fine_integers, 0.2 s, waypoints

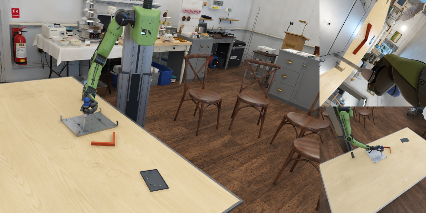R 531 -398 897, 80 -60 -4, 60 80 -6, 11, tips 15 34 122, 23 62 124, 5 60 122, -11 44 55. Base. Camera 2080 -419 1657, -87 27 -40, 23 96 15
53093,-39818,89736,4755,15722,-5453,1149,1540,3423,12223,2265,6168,12395,549,5977,12230,-1084,4360,5522,0,0,0

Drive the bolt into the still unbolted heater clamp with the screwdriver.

53080,-39687,89312,4855,15825,-5441,0,1920,6604,10730,2132,4757,11901,549,4718,11706,-1076,4284,5570,-7,0,-2
